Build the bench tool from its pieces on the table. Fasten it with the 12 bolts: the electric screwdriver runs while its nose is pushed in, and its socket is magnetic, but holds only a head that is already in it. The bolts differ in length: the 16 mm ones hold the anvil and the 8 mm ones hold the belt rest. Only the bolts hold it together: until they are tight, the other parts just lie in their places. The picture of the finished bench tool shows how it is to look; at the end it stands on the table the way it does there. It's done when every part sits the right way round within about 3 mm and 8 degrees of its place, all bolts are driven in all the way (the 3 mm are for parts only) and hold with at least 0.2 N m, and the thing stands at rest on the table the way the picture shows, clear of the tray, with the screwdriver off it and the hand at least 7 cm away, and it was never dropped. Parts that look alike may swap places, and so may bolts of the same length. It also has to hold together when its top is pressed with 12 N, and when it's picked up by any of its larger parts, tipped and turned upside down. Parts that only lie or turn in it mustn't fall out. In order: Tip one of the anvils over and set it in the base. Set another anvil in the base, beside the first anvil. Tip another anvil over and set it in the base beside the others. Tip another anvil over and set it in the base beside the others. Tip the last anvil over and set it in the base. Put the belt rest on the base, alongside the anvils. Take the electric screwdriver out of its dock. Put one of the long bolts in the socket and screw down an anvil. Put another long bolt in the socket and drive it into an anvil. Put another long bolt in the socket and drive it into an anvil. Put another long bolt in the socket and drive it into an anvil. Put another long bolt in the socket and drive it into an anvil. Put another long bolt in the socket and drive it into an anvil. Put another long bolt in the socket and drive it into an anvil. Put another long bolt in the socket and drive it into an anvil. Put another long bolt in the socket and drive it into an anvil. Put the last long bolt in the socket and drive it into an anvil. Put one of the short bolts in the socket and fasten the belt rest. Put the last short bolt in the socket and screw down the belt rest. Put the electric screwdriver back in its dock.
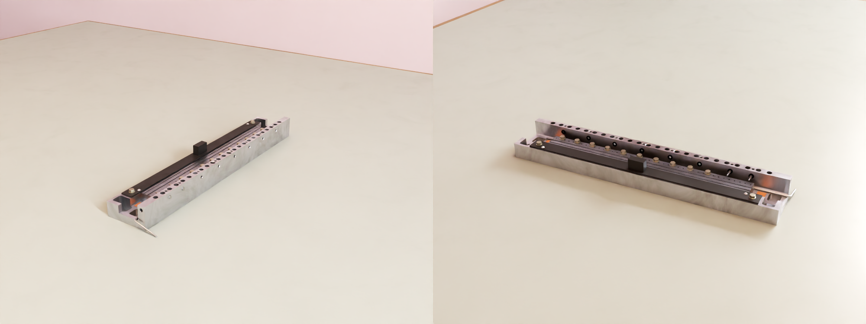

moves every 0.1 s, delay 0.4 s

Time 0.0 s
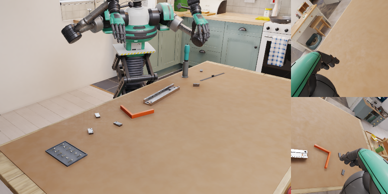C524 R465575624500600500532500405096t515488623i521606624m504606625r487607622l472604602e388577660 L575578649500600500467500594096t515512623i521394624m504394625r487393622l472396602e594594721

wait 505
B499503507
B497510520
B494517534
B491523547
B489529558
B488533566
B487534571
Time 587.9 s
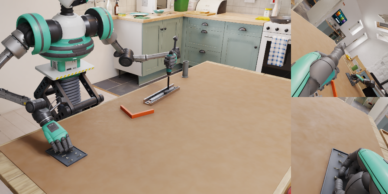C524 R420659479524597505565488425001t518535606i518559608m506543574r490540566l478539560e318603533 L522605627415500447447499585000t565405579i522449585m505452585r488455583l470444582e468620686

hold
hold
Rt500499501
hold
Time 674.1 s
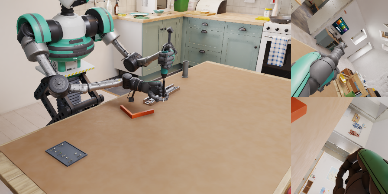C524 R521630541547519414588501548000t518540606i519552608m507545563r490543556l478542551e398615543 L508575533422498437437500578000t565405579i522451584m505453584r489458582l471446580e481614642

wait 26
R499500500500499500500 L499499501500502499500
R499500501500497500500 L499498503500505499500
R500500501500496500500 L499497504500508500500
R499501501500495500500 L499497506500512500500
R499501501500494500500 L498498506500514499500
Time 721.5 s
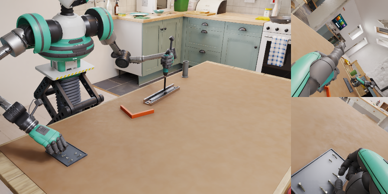C524 R414654470518597515593488464001t517535607i518559608m506543574r490541566l478539560e320590521 L516602618418497443443501582000t565404579i522451584m505454583r489459581l471447579e463623687

hold
L501504500m500500496
hold
hold
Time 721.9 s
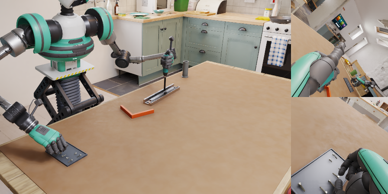C524 R414654470518597515593488464001t517535607i518559608m506543574r490541566l478539560e320590521 L516602618418497443443501582000t565404579i522451584m505454583r489459581l471447579e463623687

hold
L501504500
hold
hold
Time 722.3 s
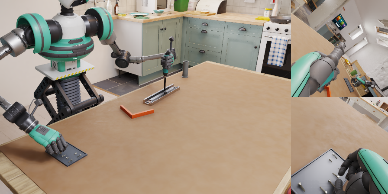C524 R414654470518597515593488464001t517535607i518559608m506543574r490541566l478539560e320590521 L516603618418497443443501582000t565404579i522451584m505454583r489459581l471447579e463623687

hold
hold
L500504501
hold
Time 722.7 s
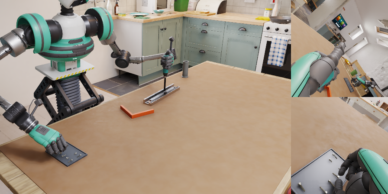C524 R414654470518597515593488464001t517535607i518559608m506543574r490541566l478539560e320590521 L516603618418497443443501582000t565404579i522451584m505454583r489459581l471447579e463623687

hold
hold
L501504500
hold
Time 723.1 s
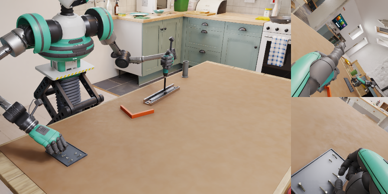C524 R414654470518597515593488464001t517535607i518559608m506543574r490541566l478539560e320590521 L516603618418497443443501582000t565405579i522451584m505454583r489459581l471447579e462623687

hold
hold
L501504500
hold
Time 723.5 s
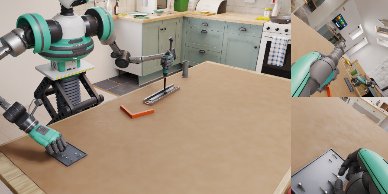C524 R414654470518597515593488464001t517535607i518559608m506543574r490541566l478539560e320590521 L516603618418497443443501582000t565405579i522451584m505454583r489459581l471447579e462623687

hold
L501504500
hold
hold
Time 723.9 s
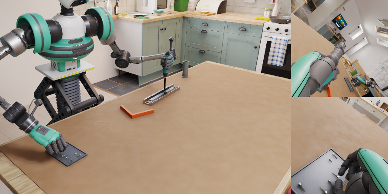C524 R414654470518597515593488464001t517535607i518559608m506543574r490541566l478539560e320590521 L516604618418497443443501582000t565405579i522451584m505454583r489459581l471447579e462623687

hold
L501504501
hold
L501504500
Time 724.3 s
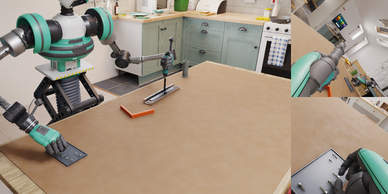C524 R414654470518597515593488464001t517535607i518559608m506543574r490541566l478539560e320590521 L516604618418497443443501582000t565405579i522451584m505454583r489459581l471447579e462623687

hold
L501504500
hold
hold
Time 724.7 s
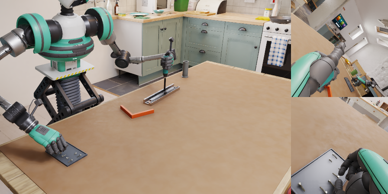C524 R414654470518597515593488464001t517535607i518559608m506543574r490541566l478539560e320590521 L516604618418497443443501582000t565405579i522451584m505454583r489459581l471447579e462623687

L501504500
hold
hold
Lm500501496
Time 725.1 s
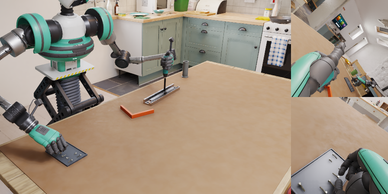C524 R414654470518597515593488464001t517535607i518559608m506543574r490541566l478539560e320590521 L516604618418497443443501582000t565405579i522451584m505454583r489459581l471447579e462623687

L501504501
hold
L501504500
hold
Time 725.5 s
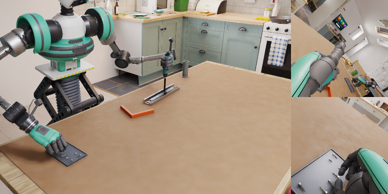C524 R414654470518597515593488464001t517535607i518559608m506543574r490541566l478539560e320590521 L516604618418497442442501582000t565405579i522451584m505454583r489459581l471447580e462623687

Le497509482
hold
hold
hold
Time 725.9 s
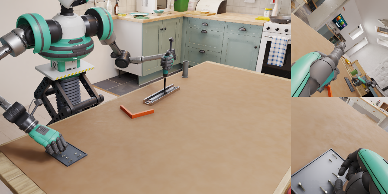C524 R414654470518597515593488464001t517535607i518559608m506543574r490541566l478539560e320590521 L516604618418497443443501582000t565405579i522451584m505454583r489459581l471447580e462623687

hold
hold
hold
hold
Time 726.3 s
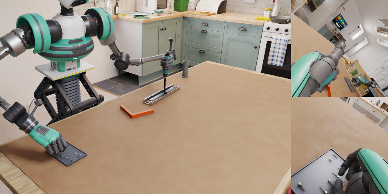C524 R414654470518597515593488464001t517535607i518559608m506543574r490541566l478539560e320590521 L516604618418497443443501582000t565405579i522451584m505454583r489459581l471447580e462625682

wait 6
R502501501
R503503501500501500500
R502504501
R501505502
R501505502500501500500
R501505502
R501505502
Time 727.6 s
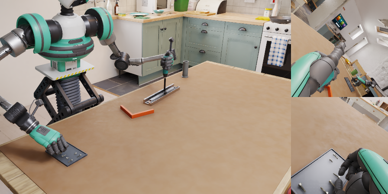C524 R415655470519597515592488463001t517535607i518559608m506543574r490541566l478539560e321590521 L516604618418497443443501582000t565405579i522451584m505454583r489459581l471447580e462625682

R500506502
R500505501
R501504500
R501503500
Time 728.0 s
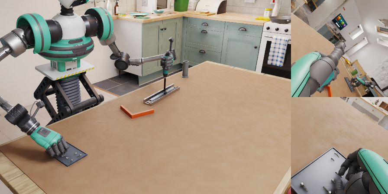C524 R415657471519597515592488463001t517535607i518559608m506543574r490541566l478539560e321591522 L516604618418497443443501582000t565405579i522451584m505454583r489459581l471447580e462625682

R500503500
R501503500
R501504501
R500500500 L501500500500500499500
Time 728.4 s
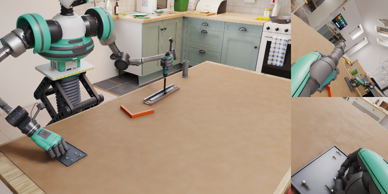C524 R415659471519597515592488463001t517535607i518559608m506543574r490541566l478539560e321592522 L516604618418497443443501582000t565405579i522451584m505454583r489459581l471447580e462625682

R500499500
Rt500498501
L501502500500500501500
hold
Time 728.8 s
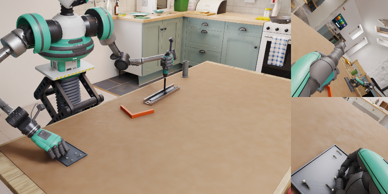C524 R414659471519597515592488462000t517536606i518559608m506543574r490541566l478539560e321593522 L516604618418499443443502582000t565405579i522451584m505454583r489459581l471447580e462625682

hold
hold
hold
hold
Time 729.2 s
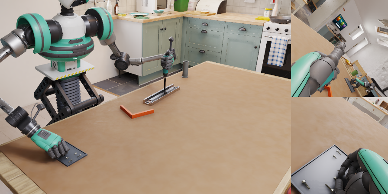C524 R415659471519597515592488463001t517535606i518559608m506543574r490541566l478539560e321593522 L516604618418498442442502582000t565405579i522451584m505454584r489459581l471447580e462625682

R501499500t500499501
R501496500
R501492500
R500489500t500501500
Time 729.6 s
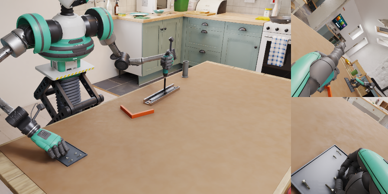C524 R415659471519597515592488462001t517535606i518559608m506543574r490541566l478539560e321593522 L516604618418498443443502582000t565405579i522451584m505454584r489459581l471447580e462625682

R500488501
hold
R501497500
hold
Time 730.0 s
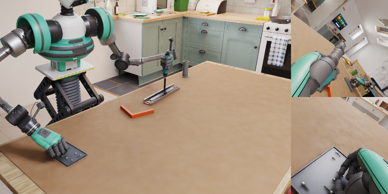C524 R415656471519597515592488462001t517535607i518559608m506543574r490541566l478539560e320591522 L516604618418498443443502582000t565405579i522451584m505454584r489459581l471447580e462625682

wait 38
L501494501
L501477502
L501467502
L500474500
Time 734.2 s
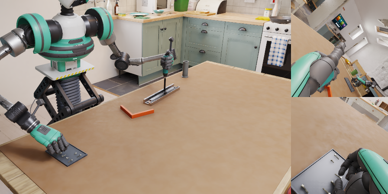C524 R415654471519597515592488462000t518535607i518559608m506543574r490541566l478539560e320590521 L516604618418498443443502582000t565405579i522451584m505454584r489459581l471447580e462625682

R499500500 L499486499
hold
hold
hold
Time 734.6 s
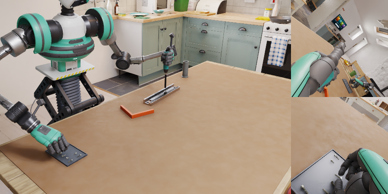C524 R415654471519597515592488463000t518535607i518559608m506543574r490541566l478539560e320589521 L517594619418497443443501582000t565404579i522451584m505454583r489459581l471447579e464624683

hold
hold
hold
hold
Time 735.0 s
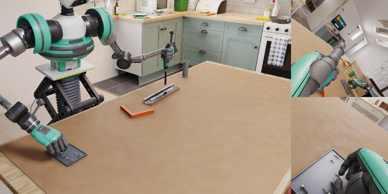C524 R415654471519597515592488462000t518535607i518559608m506543574r490541566l478539560e320590521 L517593618418497443443501582000t565404579i522451584m505454583r489459581l471447579e465623683

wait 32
R500498500
R500490501
R500481503500500501500
R497482514502499506500
R494489527505498512500
R494498534506498514500
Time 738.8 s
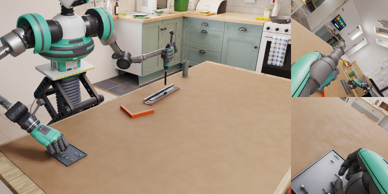C524 R415651471519597515592488462000t518535607i518559608m506543574r490541566l478539560e319588521 L517593618418497443443501582000t565404579i522451584m505454583r489459581l471447579e465623683

R494506533506498514500
R495514520504499510500
R497518505
R498512499501500501500
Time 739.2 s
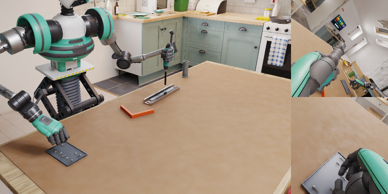C524 R412648483502598521593506464000t518535607i518559608m506543574r490541566l478539560e317578519 L517593618418497443443501582000t565404579i522451584m505454583r489459581l471447579e465623683

R499504500
R500500500
hold
hold
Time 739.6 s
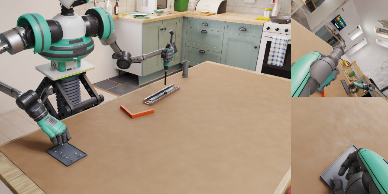C524 R411654486495597524593513465000t518535607i518559608m506543574r490541566l478539560e318582519 L517593618418497443443501582000t565404579i522451584m505454583r489459581l471447579e465623683

hold
hold
hold
hold
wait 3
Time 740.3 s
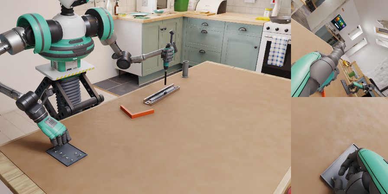C524 R411654486495597524593513465000t518535607i518559608m506543574r490541566l478539560e318582519 L517593618418497443443501582000t565404579i522451584m505454583r489459581l471447579e465623683

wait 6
R499501501
R499503501
R499504501500501500500
R499504501
R499504500500501500500
R499504500
R499504501500501500500
R500504501
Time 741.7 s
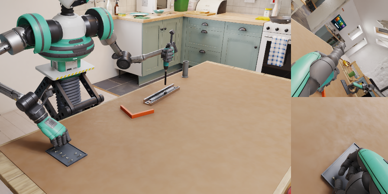C524 R411655486496597524592513464000t518535607i518559608m506543574r490541566l478539560e318582519 L517593618418497443443501582000t565404579i522451584m505454583r489459581l471447579e465623683

R500504500
R500503500
R500503500
R500503501
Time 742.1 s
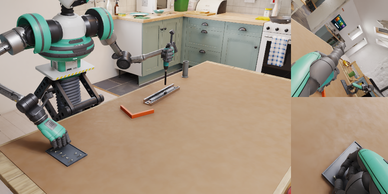C524 R410657487496597524592513463000t518535607i518559608m506543574r490541566l478539560e318583520 L517593618418497443443501582000t565404579i522451584m505454583r489459581l471447579e465623683

R500503501
R500503501
R500502500
hold
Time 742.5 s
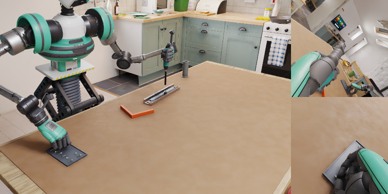C524 R411659486496597524592513463000t518535607i518559608m506543574r490541566l478539560e319584520 L517593618418497443443501582000t565404579i522451584m505454583r489459581l471447579e465623683

R499500500
Rt500499500
hold
Ri500501500
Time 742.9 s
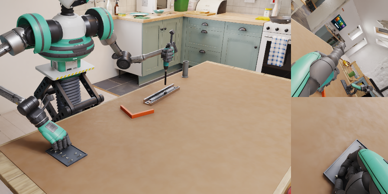C524 R411660487496597524592513463000t518536607i518558608m506543574r490541566l478539560e319585520 L517593618418497443443501582000t565404579i522451584m505454583r489459581l471447579e465623683

Rt500499500
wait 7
R500501500
Rt500502500i500498500
Rt500504500i500496500
Ri500496500
Rt500503500i500496500
Ri501496500
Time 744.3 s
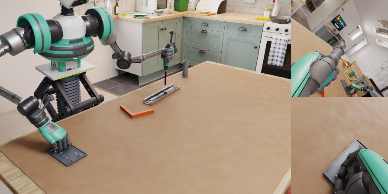C524 R411660487496597524592513463000t517535606i518558607m506543574r490541566l478539560e319585520 L517593618418497443443501582000t565404579i522451584m505454583r489459581l471447579e465623683

Rt500503500i501496500
Rt500503500i500497500
Rt500502498i500498498l501500499
Rt501508494i501492494m500500498r500500498l501500498
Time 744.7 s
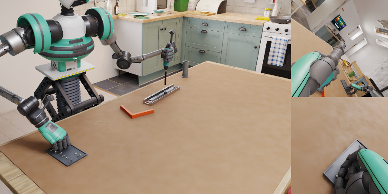C524 R411660487496597524592513463000t518539606i519554608m506543574r490541566l478539560e319585520 L517593618418497443443501582000t565404579i522451584m505454583r489459581l471447579e465623683

Rt502514490i503487490m500500497r500500497l501500497
Rt502516490i503485490m500500497r500500497
Rm500500497r500500497l500500497
Rm500500497r500500497
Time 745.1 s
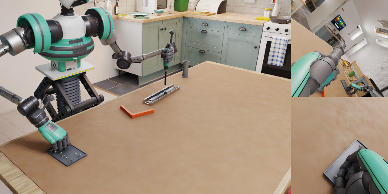C524 R411660487496597524592513463000t518540606i519553607m506543574r490541565l479539559e319585520 L517593618418497443443501582000t565404579i522451584m505454583r489459581l471447579e465623683

Rm500500497r500500497l500500498
Rm500500497r500500497l500501498
Rm500500497l500501498
Rm500500497r500501497l500501498
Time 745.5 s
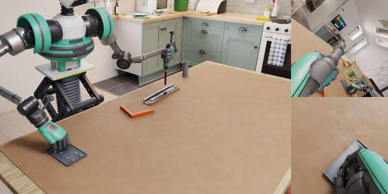C524 R411660487496597524592513463000t518540606i519552608m506543569r490540561l479539555e319585520 L517593618418497443443501582000t565404579i522451584m505454583r489459581l471447579e465623683

Ri503485489m500500497l500501498e499508504
Rm500501498
Rr499501499l500501499
R499501500500500500500m500501499
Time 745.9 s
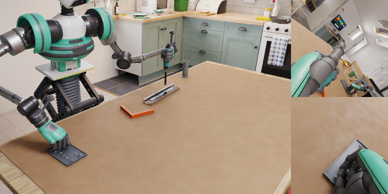C524 R411660487496597524592513463000t518540606i519552608m506543565r490541558l479540553e319585520 L517593618418497443443501582000t565404579i522451584m505454583r489459581l471447579e465623683

R499499500m500501499r499502499
R499496500
R500493500
R500490500
R500489500
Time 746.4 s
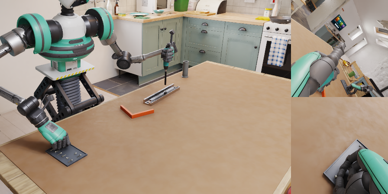C524 R411660487496597524592513463000t518540606i519553608m506545563r490542556l478542551e319587521 L517593618418497443443501582000t565404579i522451584m505454583r489459581l471447579e465624683

R500489500
R500492500
R499496500
hold
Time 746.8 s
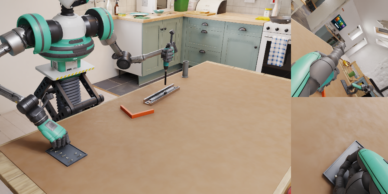C524 R410657487496597524592513463000t518540606i519553608m506545563r490543556l478542551e318584520 L517593618418497443443501582000t565404579i522451584m505454583r489459581l471447579e465624683

hold
hold
hold
hold
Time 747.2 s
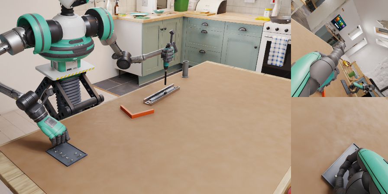C524 R410654487496597524592513463000t518540606i519553608m506545563r490543556l478542551e317583520 L517593618418497443443501582000t565404579i522451584m505454583r489459581l471447579e465624683

hold
hold
hold
Rt502515490
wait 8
R500494500 L497498496
R501484500 L491495487500501500500
R504478502502500498500 L484492477500502500500
R509479505506501496500 L478489468500503499500
R513485508510501495500 L474487462501503499500
R516490509510502494500 L472486459501503500500
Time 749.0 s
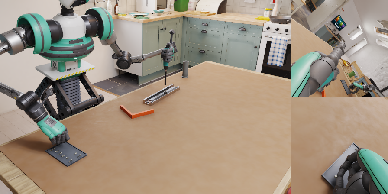C524 R411652487496597524592513463000t518540606i519553608m506545563r490543556l478542551e317581520 L516592617418497443443501582000t565404579i522451584m505454583r489459581l471447579e464624682

R516494510510502493500 L472486459500503500500
R514495509510501493500 L473486460500503499500
R513495508510501493500 L474486460500502499500
R513496509510502494500 L474486460500502500500
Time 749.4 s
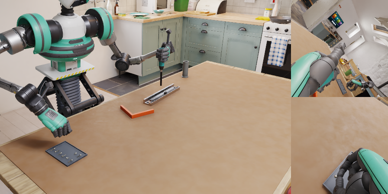C524 R416644490503593535592511463000t518540606i519553608m506545563r490543556l478542551e318583519 L504587600415497447447501585000t565405579i522452584m505454583r489459581l471447579e463626678

R514497510510502494500 L474485460500503500500r500500497
R515497511510501493500 L474484460500503500500
R515497511511501493500 L473484460500502500500
R515497512511502494500 L473486460501502499500
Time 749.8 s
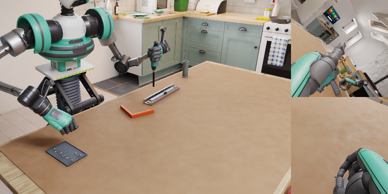C524 R422642494512587547592508462000t518540606i519553608m506545563r490543556l478542551e321590520 L494582585413497451451502587000t565405579i522452584m505454583r489459581l471447579e464627671

R515496512510502494500 L474487459501503499500
R515495511509502493500 L475487458500503500500r500500497e504496468
R515495511510502493500 L475486458500502500500
R515496510510502494500 L473486458500502499500
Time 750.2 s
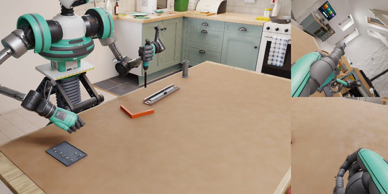C524 R429641499521577560592505461000t518540606i519553608m506545563r490543556l478542551e325597522 L483576568411496456455501590000t565405579i522452584m505454583r489459581l471447579e468627661

R514497510510501494500 L473487459500502499500e512489475
R514497509510501494500 L473487459501502500500e518484479
R515496510510502493500 L474488459501502500500e518481478
R514496510510502493500 L474487460500502499500e518479477
